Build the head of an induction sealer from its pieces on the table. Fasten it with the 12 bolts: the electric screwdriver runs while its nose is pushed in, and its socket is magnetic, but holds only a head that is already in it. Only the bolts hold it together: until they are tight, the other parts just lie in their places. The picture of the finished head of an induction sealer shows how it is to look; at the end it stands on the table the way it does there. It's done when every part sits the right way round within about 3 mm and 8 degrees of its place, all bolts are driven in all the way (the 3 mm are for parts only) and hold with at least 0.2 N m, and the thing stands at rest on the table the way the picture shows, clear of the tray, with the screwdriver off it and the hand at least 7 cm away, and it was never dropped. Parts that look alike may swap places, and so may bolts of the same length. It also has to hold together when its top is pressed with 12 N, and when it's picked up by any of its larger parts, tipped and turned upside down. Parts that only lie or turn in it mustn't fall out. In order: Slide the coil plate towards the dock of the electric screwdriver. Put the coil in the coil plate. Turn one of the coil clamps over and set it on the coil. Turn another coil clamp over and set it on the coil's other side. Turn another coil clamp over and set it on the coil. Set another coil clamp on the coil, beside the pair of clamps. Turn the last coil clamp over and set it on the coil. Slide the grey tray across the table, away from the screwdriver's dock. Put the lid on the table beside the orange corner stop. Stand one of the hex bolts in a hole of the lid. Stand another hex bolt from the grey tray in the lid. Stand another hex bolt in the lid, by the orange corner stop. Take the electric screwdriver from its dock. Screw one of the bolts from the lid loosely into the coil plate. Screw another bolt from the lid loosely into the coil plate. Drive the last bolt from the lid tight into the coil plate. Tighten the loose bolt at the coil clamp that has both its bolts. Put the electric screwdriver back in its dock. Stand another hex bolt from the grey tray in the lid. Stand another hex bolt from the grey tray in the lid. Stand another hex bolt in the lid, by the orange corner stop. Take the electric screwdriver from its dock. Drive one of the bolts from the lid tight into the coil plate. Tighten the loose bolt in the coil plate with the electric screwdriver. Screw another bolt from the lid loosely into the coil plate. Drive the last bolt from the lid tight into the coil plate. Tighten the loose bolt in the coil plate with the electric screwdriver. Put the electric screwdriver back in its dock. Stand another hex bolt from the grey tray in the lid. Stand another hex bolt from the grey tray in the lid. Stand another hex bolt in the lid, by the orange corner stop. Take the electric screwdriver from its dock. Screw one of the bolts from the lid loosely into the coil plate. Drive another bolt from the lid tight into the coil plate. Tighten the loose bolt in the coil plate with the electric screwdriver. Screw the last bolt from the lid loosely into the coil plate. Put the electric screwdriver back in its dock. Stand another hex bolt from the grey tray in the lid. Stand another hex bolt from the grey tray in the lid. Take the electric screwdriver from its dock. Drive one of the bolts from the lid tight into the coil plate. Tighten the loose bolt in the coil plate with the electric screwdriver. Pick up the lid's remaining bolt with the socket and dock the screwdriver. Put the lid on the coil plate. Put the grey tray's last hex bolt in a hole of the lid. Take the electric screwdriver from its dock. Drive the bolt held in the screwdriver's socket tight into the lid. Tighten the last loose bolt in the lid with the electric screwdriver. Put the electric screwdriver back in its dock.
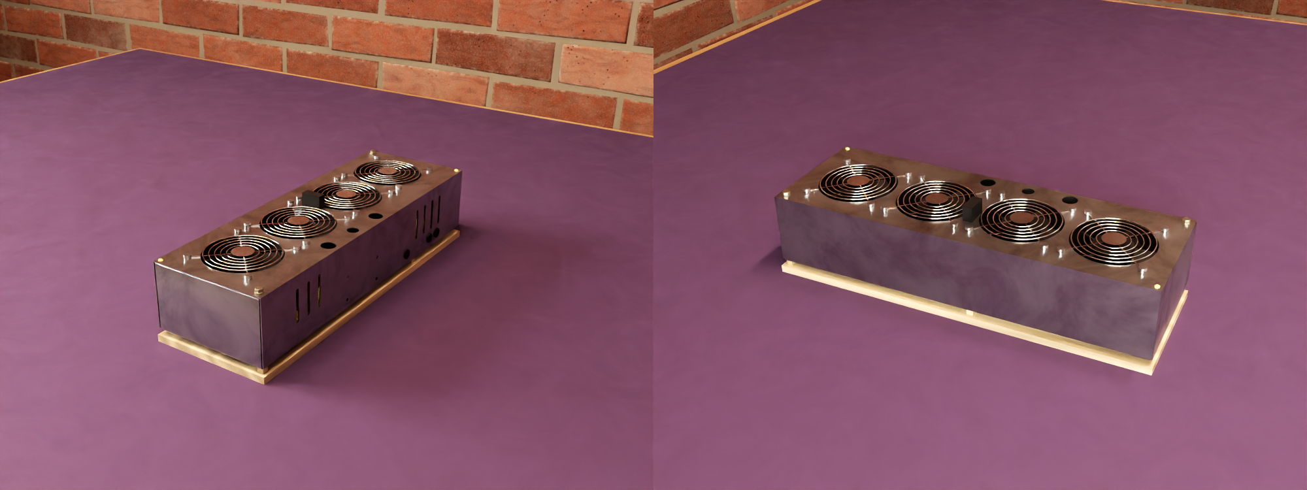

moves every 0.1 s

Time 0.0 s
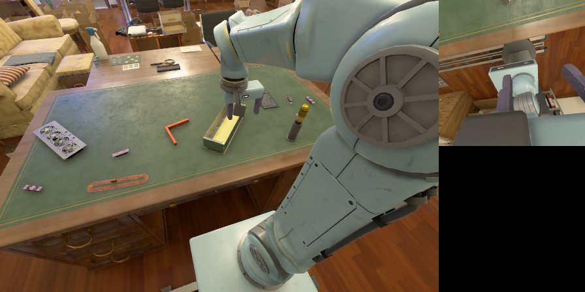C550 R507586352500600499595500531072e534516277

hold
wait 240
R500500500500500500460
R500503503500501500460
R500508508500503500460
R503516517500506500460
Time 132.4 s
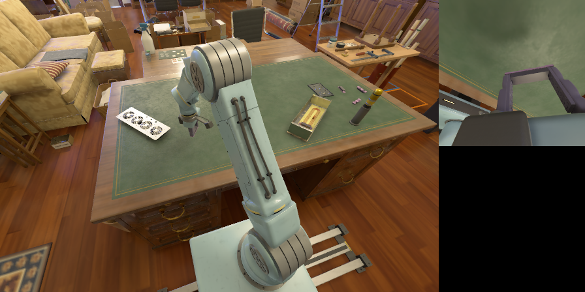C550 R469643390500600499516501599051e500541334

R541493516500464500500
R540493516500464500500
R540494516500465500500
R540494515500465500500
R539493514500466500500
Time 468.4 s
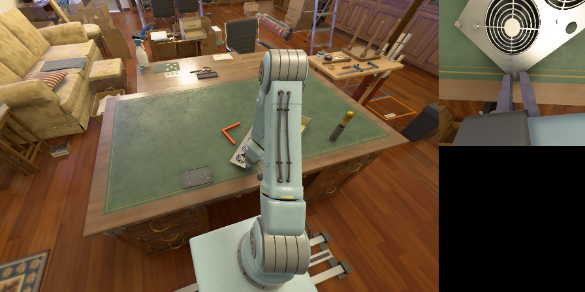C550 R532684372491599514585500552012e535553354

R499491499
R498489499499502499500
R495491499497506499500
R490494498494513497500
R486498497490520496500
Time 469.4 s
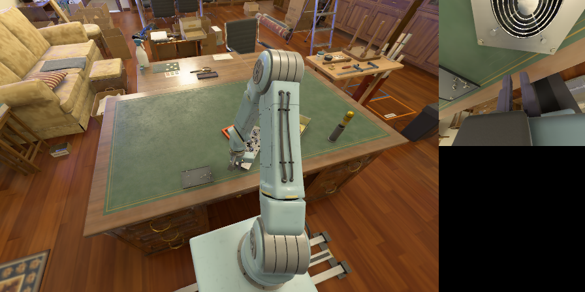C550 R515681369497598479599500483012e533554355

R473503495484532505500
R472503496484531507500
R473503497485531509500
R473503498486532510500
R473502499488532512500
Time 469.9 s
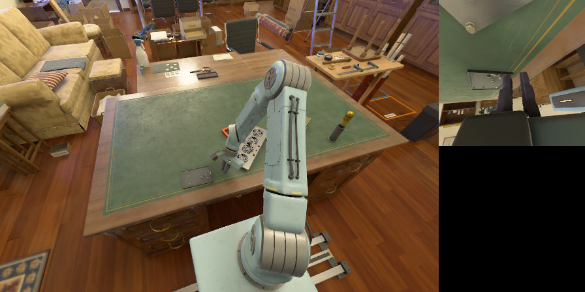C550 R499682367465586463572499430012e542563361

R471501499490532513500
R472501500491531514500
R473502501493530515500
R479501502495526513500
R487501502498519509500
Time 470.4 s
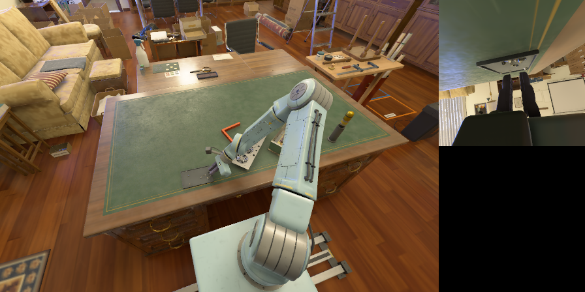C550 R485682367431569480526498404012e565579364

R492502502500511506500
R497501501500505503500
hold
hold
hold
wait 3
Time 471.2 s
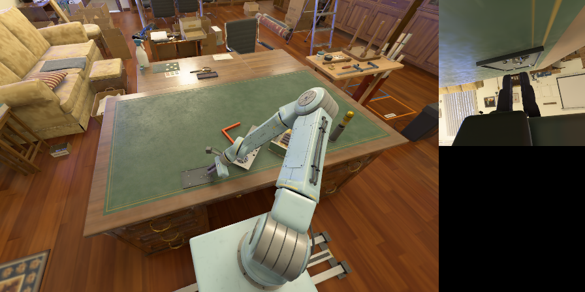C550 R484683367427566485520499402012e572586364

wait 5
R500501500
R497504499
R494508499
R490511499
R489511498
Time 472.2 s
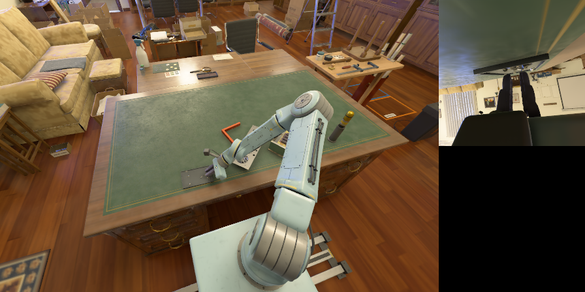C550 R481686367427566485520499402012e571590366

R491508497
R495505498
hold
hold
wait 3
R500500499
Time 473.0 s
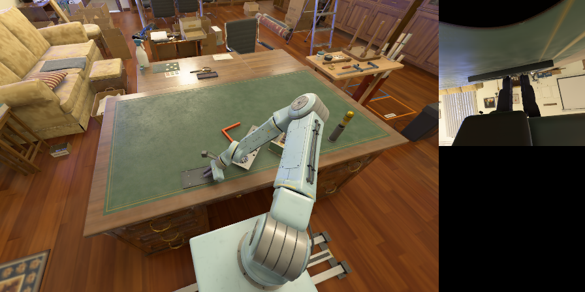C550 R479688366427566485520499402012e570593367

R500501499
R501502499
R501502499
R500500500
R500500499
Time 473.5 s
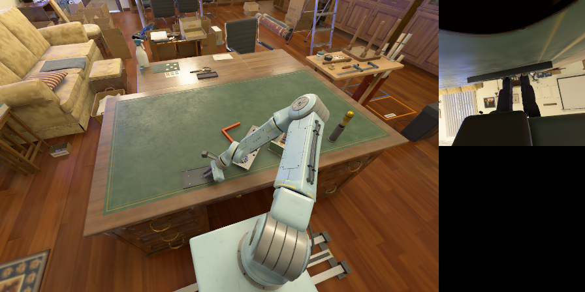C550 R479688366427566485520499402012e571594367

hold
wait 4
R501500500
hold
R500500500501501500488
hold
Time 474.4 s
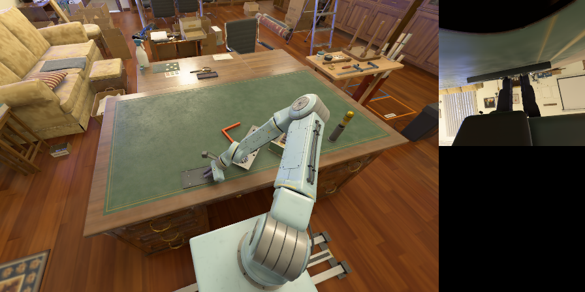C550 R479688366427566485519499402012e571594367

R500500499500500500500
hold
hold
hold
hold
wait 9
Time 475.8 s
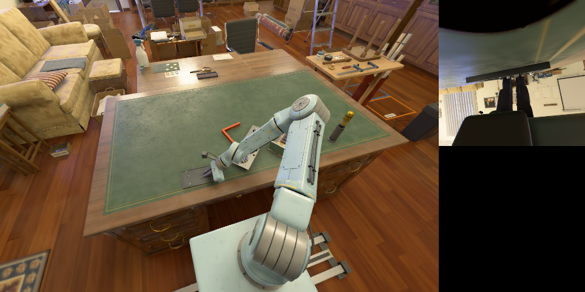C550 R479688365427566485519500402006e571594367

R500496500
R501492502
R503487509500502497500
R506486519501505493500
R511490532501508487500
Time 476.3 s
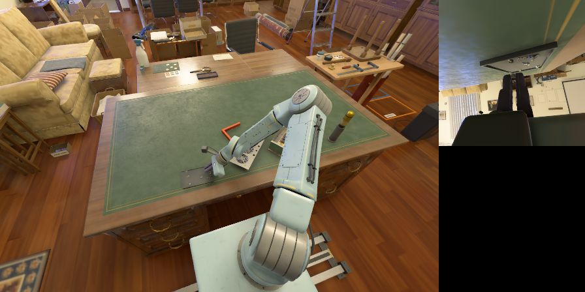C550 R481683371431572489514499401006e568585366

R515494543501511483500
R516496550501513481500
R517497552501513480500e431464493
R518498553500513480500e431476494
R519498553498514479500e434489496
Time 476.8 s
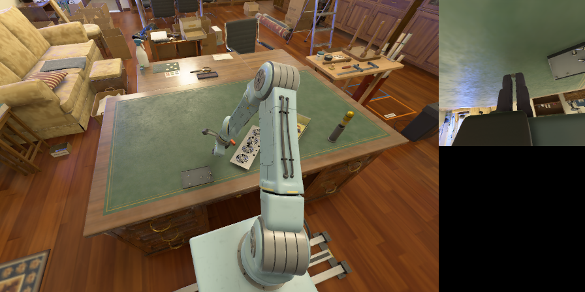C550 R490681399460592503490498401006e536565362

R519498553497514479500e438501498
R519498552496514479500
R519497550495514479500
R517497548495513480500
R516499542495512483500
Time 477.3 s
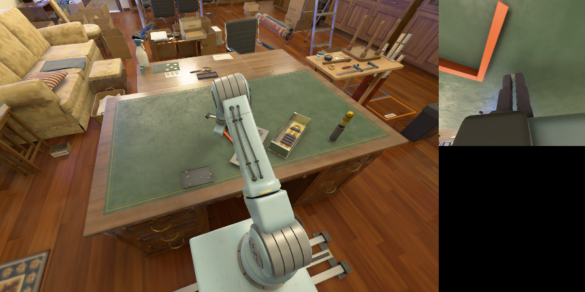C550 R500679426497600500465499406006e506573363

R515500536495510485500
R513499531495509487500
R509499524496507490500
R506499517497505493500
R503500508
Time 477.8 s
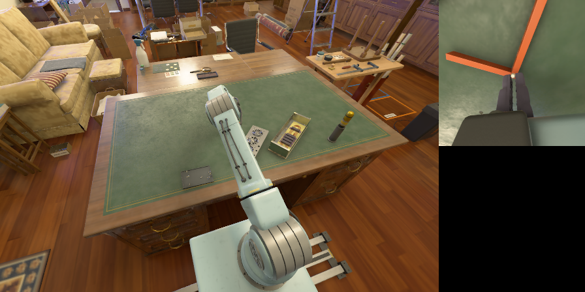C550 R505678439515598491452500412006e501594369

R501501502
hold
hold
hold
B500494500
B500481500
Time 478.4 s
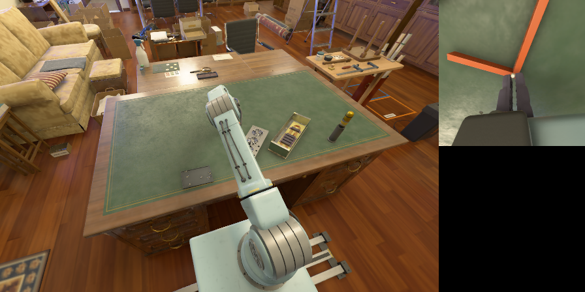C550 R505679440516598491452500412006e501595369

B500466500
B500454500
B500447501
B499445501
B499448501
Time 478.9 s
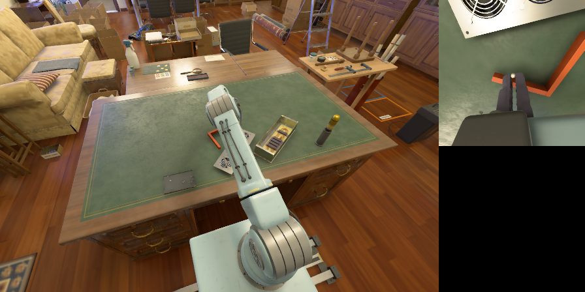C550 R505679439515598491452500412006e501595369

B500456500
B500468500
B500483500
hold
hold
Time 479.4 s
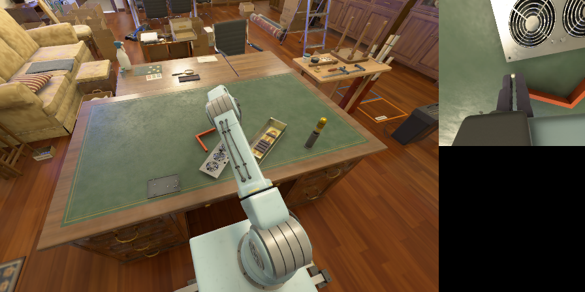C550 R505679439515598491452500412006e501595369

hold
hold
hold
hold
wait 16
R502501499
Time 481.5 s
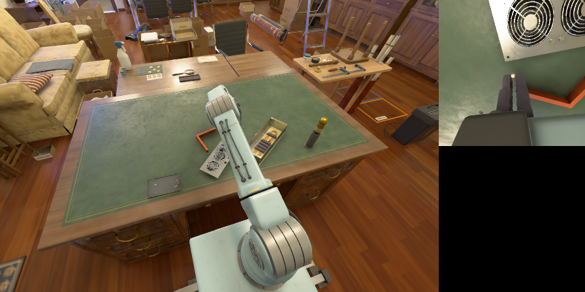C550 R505679439515598491452500412006e501595369

R506503498
R511506498
R514509497
R513509497
R508506498
